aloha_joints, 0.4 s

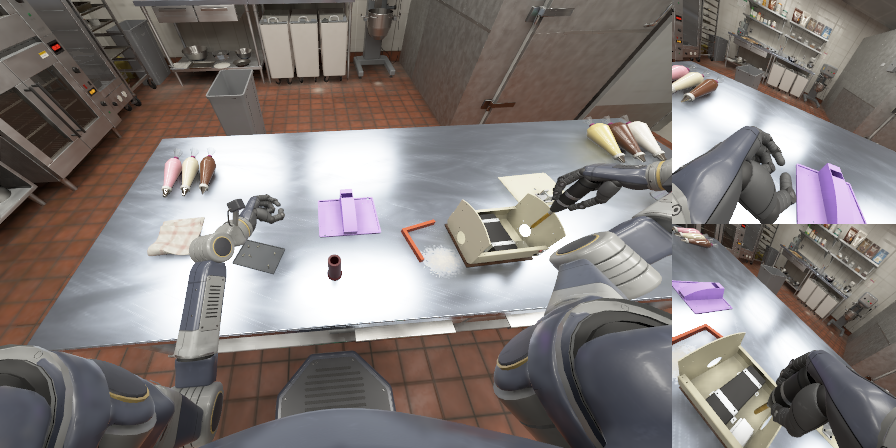R joints 58 73 13 34 29 -104 -73, 454 -633 241, 3 11 -99, 94 34 6, 25, tips 15 29 123, 24 67 125, 6 71 124, -10 43 56, -21 42 51. L joints 59 10 -59 102 38 -46 41, 553 119 163, 37 -79 -49, -91 -42 0, 3, tips 18 -34 106, 18 -60 108, 6 -44 74, -10 -41 65, -21 -39 60. Torso joints 581. Base. Camera 107 -8 673, 59 -4 -80, -7 -100 0
[1.031, 0.183, -1.030, 1.783, 0.658, -0.797, 0.722, 0.03, 0.018, -0.034, 0.106, 0.018, -0.060, 0.108, 0.006, -0.044, 0.074, -0.010, -0.041, 0.065, -0.021, -0.039, 0.060, 1.014, 1.283, 0.235, 0.590, 0.504, -1.809, -1.269, 0.26, 0.015, 0.029, 0.123, 0.024, 0.067, 0.125, 0.006, 0.071, 0.124, -0.010, 0.043, 0.056, -0.021, 0.042, 0.051, 0.581, 0.000, 0.000, 0.000]

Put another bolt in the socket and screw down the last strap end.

[1.032, 0.181, -1.030, 1.783, 0.658, -0.797, 0.720, 0.03, 0.018, -0.034, 0.106, 0.018, -0.060, 0.107, 0.006, -0.044, 0.074, -0.010, -0.041, 0.065, -0.021, -0.039, 0.060, 1.014, 1.150, 0.237, 0.656, 0.507, -1.767, -1.325, 0.11, 0.017, 0.058, 0.111, 0.022, 0.058, 0.123, 0.006, 0.053, 0.117, -0.011, 0.043, 0.056, -0.021, 0.041, 0.051, 0.581, 0.000, 0.000, 0.000]
